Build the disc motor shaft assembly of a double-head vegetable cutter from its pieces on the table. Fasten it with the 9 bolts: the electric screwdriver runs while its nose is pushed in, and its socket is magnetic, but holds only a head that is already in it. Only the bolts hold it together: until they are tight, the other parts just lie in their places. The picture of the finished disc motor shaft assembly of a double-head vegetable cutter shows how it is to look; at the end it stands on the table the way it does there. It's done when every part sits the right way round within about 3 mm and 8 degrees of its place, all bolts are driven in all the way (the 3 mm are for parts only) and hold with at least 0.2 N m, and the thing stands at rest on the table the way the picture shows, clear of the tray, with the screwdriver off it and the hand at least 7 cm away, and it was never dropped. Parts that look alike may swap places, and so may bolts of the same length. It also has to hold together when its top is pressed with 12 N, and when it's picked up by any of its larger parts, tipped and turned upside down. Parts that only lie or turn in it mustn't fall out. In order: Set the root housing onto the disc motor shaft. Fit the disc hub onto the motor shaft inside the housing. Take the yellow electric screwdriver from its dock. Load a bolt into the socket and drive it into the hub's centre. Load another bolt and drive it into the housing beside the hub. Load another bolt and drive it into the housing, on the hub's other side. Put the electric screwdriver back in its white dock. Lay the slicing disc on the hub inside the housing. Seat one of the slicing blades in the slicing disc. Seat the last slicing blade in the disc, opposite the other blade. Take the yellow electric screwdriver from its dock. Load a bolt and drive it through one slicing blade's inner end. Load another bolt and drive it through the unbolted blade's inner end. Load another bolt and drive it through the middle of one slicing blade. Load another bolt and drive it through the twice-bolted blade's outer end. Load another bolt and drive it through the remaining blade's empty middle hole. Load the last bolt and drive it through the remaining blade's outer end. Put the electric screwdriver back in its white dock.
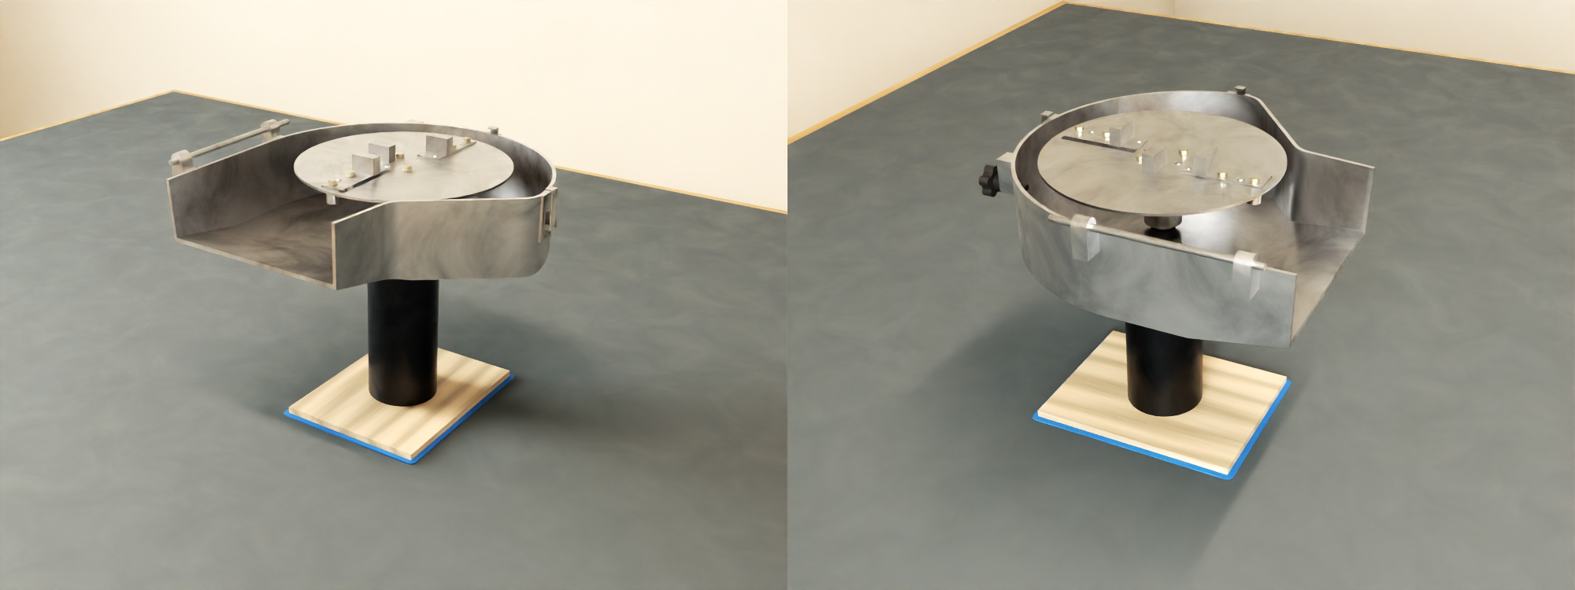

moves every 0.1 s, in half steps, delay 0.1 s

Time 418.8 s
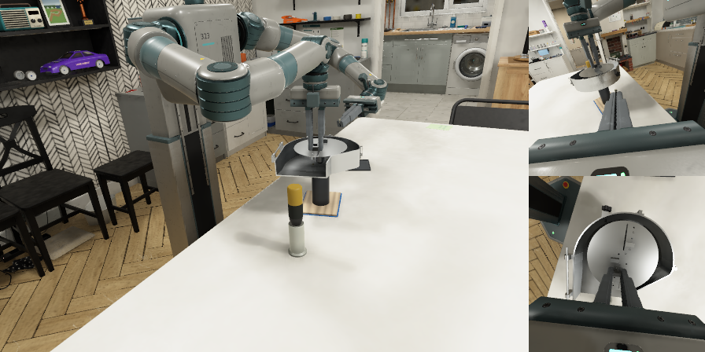C524 R533591491499600500596501471017e480532426 L563592552432523430429504570002e572542669

hold
L496494498498500504500
hold
hold
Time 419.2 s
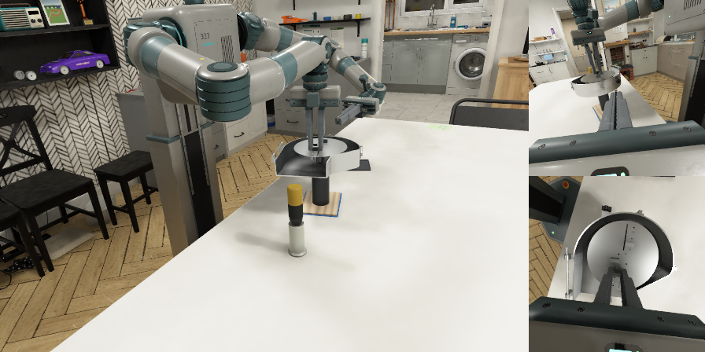C524 R533591491499600500596501471017e480532426 L561590552432516429428500569002e571544669

hold
R498500501
hold
R497500500500500500514
R497500500502500499511
R497498500
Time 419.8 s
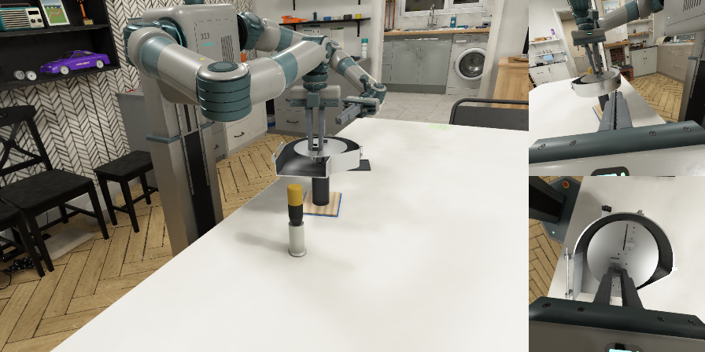C524 R533591491499600500596501471030e480532426 L562590552431515429428500569002e572544669

hold
R497492500
R497482500
R497466500
